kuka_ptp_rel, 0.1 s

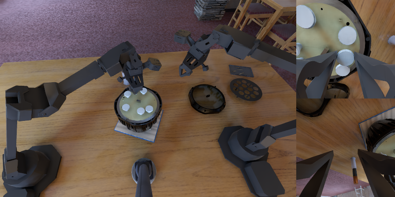R joints 44 -10 97 0 72 -1, 332 -206 255, 25 24 -94, -70 71 -1, 45. L joints 62 35 44 0 100 -15, 304 11 192, 1 -1 -100, 98 22 1, 31. Head -6 54. Camera -87 -8 659, 59 -6 -81, -10 -99 0

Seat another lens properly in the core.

R: GRIP(44.9)
L: PTP_REL {A1 0.00, A2 0.00, A3 0.27, A4 0.00, A5 -0.12, A6 0.00}
L: GRIP(29.2)
